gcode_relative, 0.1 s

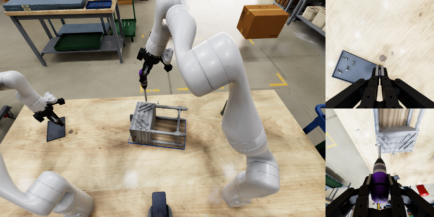R 513 41 338, 10 37 -92, -97 25 0, 33. L 457 517 84, 1 -18 -98, -71 -69 12, 2. Camera -84 -5 821, 63 -4 -77, -7 -100 0

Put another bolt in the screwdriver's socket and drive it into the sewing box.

T1 G91 G1 X0.0 Y0.0 Z0.0 A0.0 B0.0 C0.0 S21.8
T2 G91 G1 X0.6 Y-19.2 Z7.9 A-2.4 B-0.9 C-2.5 S2.5
